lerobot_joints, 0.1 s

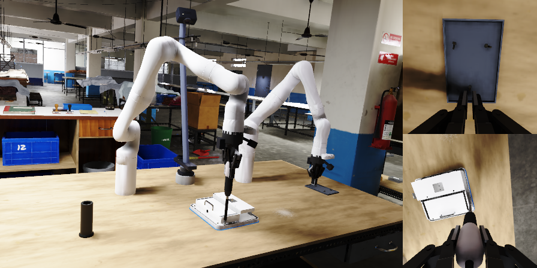R joints 15 34 -23 78 13 70 41, 513 -79 224, -1 1 -100, 98 -17 -1, 34. L joints -68 37 -9 117 11 27 44, 248 671 36, 0 0 -100, 11 -99 0, 8. Camera 1456 -725 551, -86 47 -18, 47 88 8
{"right_j1.pos": 14.9, "right_j2.pos": 34.1, "right_j3.pos": -23.2, "right_j4.pos": 78.1, "right_j5.pos": 12.7, "right_j6.pos": 70.3, "right_j7.pos": 41.2, "right_grip.pos": 40, "left_j1.pos": -67.7, "left_j2.pos": 36.8, "left_j3.pos": -8.7, "left_j4.pos": 116.7, "left_j5.pos": 11.4, "left_j6.pos": 27.2, "left_j7.pos": 44.0, "left_grip.pos": 9}

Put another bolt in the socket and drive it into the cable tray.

{"right_j1.pos": 14.9, "right_j2.pos": 34.1, "right_j3.pos": -23.2, "right_j4.pos": 77.8, "right_j5.pos": 12.6, "right_j6.pos": 70.6, "right_j7.pos": 41.3, "right_grip.pos": 0, "left_j1.pos": -67.3, "left_j2.pos": 37.9, "left_j3.pos": -8.2, "left_j4.pos": 116.9, "left_j5.pos": 11.5, "left_j6.pos": 25.9, "left_j7.pos": 43.5, "left_grip.pos": 11}
